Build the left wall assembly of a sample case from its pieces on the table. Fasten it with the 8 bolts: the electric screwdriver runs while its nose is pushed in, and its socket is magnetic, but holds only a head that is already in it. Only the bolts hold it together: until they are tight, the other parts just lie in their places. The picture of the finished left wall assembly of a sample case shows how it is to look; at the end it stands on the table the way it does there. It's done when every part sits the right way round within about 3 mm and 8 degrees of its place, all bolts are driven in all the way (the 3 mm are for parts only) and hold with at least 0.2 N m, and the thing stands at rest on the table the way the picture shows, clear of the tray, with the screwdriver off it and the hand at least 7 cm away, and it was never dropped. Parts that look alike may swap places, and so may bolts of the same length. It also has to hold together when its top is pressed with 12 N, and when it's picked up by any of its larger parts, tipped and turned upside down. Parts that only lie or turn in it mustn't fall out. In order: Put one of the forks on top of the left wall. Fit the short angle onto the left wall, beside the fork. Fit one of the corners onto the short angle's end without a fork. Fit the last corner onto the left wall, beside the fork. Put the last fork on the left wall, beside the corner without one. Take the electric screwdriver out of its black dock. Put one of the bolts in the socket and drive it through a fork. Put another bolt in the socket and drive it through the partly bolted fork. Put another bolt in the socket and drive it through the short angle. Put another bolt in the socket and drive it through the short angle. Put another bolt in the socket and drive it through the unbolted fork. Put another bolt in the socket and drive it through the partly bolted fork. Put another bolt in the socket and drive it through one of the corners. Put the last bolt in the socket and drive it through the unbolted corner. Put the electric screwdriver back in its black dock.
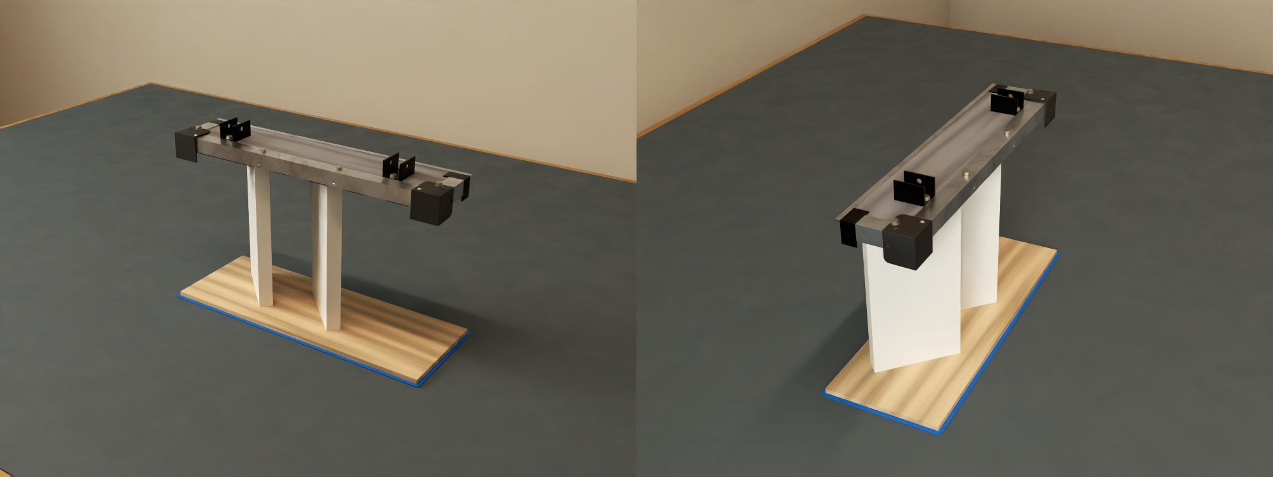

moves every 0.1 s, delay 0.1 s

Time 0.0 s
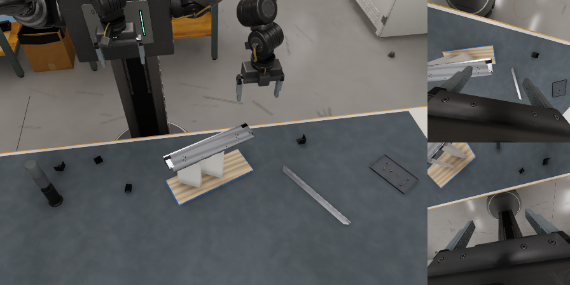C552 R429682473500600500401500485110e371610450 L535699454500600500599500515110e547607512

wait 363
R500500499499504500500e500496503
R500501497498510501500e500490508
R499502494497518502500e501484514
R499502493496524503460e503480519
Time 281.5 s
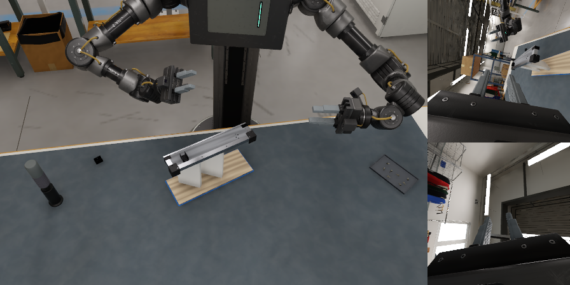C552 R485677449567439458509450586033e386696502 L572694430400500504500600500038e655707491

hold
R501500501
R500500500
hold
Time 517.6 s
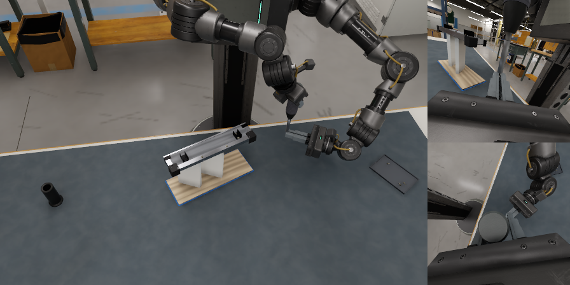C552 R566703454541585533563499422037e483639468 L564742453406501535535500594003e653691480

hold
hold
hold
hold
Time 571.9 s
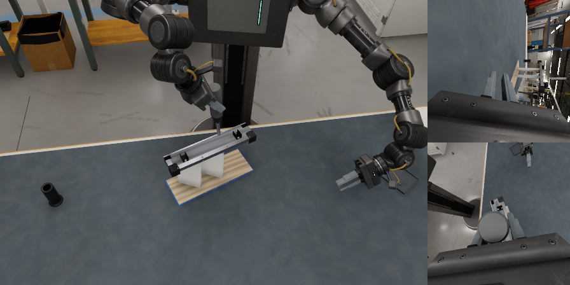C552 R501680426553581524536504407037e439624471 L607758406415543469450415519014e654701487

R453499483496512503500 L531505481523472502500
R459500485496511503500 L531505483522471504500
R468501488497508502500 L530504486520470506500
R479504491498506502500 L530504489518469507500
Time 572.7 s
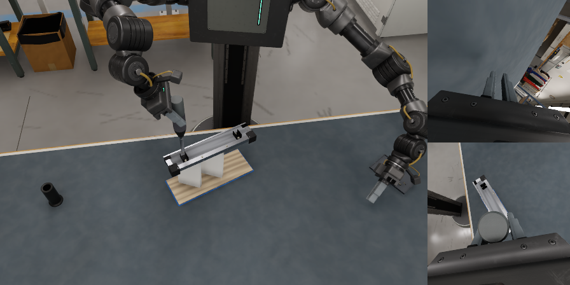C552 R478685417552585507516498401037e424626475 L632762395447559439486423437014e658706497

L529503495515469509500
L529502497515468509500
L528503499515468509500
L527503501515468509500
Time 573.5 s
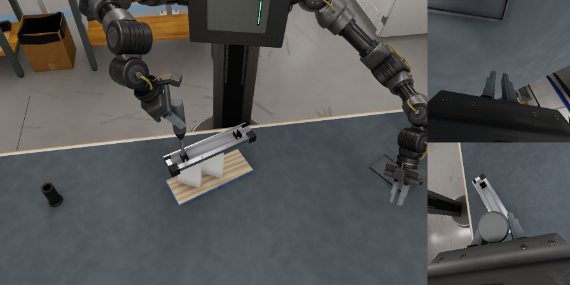C552 R478686417552585507516498401037e423628475 L655764395487578439567461437014e658709500

L520500510513467510500
L519500512512467509500
L517500513512467509500
L516500515512466509500
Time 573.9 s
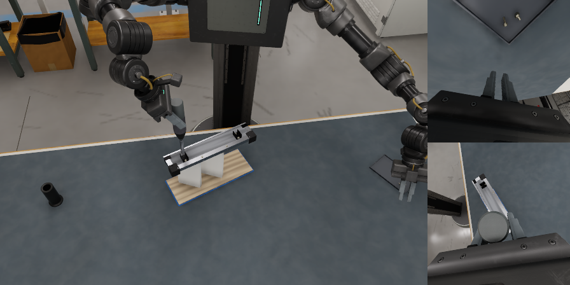C552 R478686417552585507516498401037e423628475 L663764399502587451593481469014e656708495

L515499516512466509500
L514499517511467509500
L513499518511467509500
L513499518511466509500
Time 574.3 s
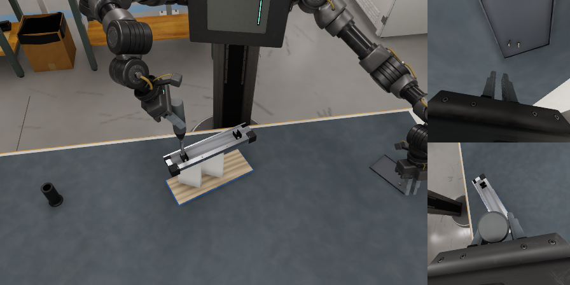C552 R478686417552585507516498401037e423628475 L669764407509595471598497521014e653704487

L512498518511466509500
L511497518511466509500
L511497517510469509500
L509498515509472508500
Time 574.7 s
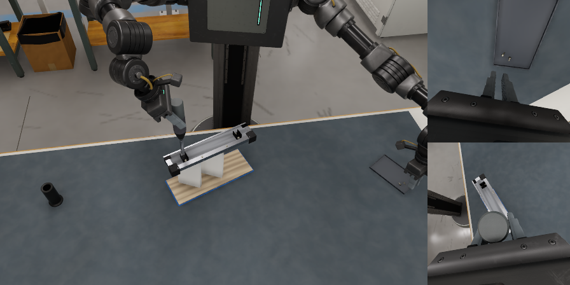C552 R478686417552585507516498401037e423628475 L674764413507599487581502558014e651698481

L508499512508476506500
L505503509507481504500
L504508507505487503500e497492494
L501514504502493502500
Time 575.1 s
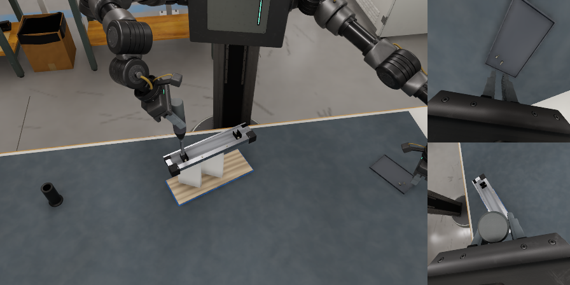C552 R478686417552585507516498401037e423628475 L676764418501600499559501581014e649687475

L501516502e499513504
L501510501
hold
hold
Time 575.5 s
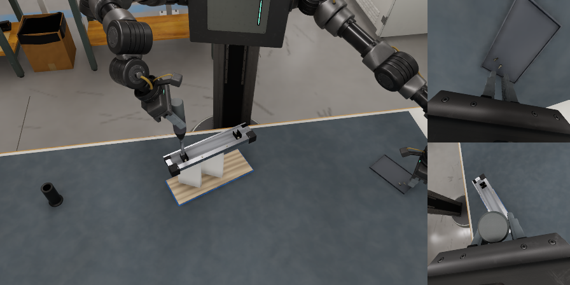C552 R478686417552585507516498401037e423628475 L677769418499600500555501583014e648690475

hold
hold
hold
hold
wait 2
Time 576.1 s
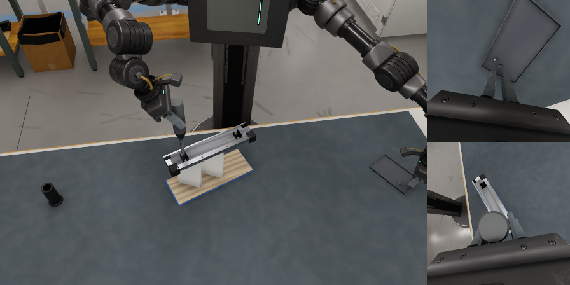C552 R478686417552585507516498401037e423628475 L677769418499600500556501583014e648690475

hold
hold
hold
hold
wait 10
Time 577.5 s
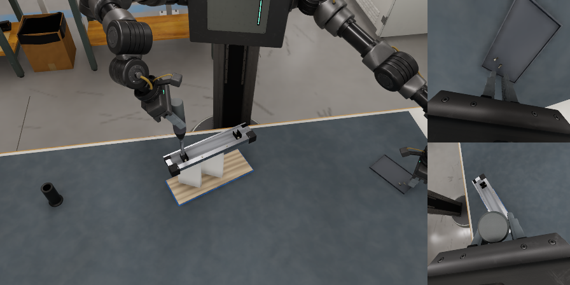C552 R478686417552585507516498401037e423628475 L677769418499600500556501583014e648690475

hold
hold
hold
hold
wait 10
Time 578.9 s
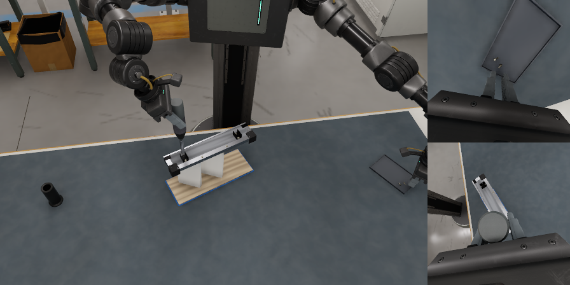C552 R478686417552585507516498401037e423628475 L677769418499600500556501583014e648690475

hold
hold
hold
hold
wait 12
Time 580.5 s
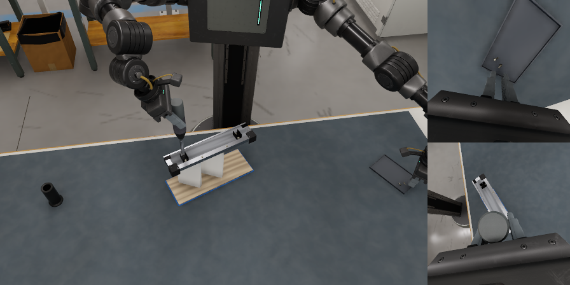C552 R478686417552585507516498401037e423628475 L677769418499600500556501583014e648690475

hold
hold
hold
hold
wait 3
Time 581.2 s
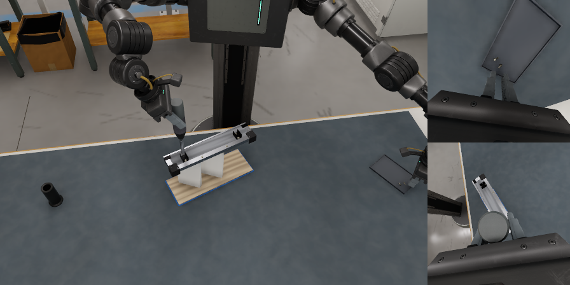C552 R478686417552585507516498401037e423628475 L677769418499600500556501583014e648690475

hold
hold
hold
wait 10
R500500501 L499500501500503500503
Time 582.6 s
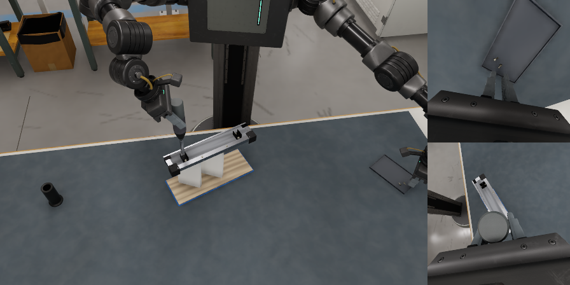C552 R478686417552585507516498401037e423628475 L677769418499600500556501583014e648690475

R500502502 L498501502500508500500
R500504503 L496502502500512500500
R500504502 L496501503500514500495
R500504501 L496501503500515500500
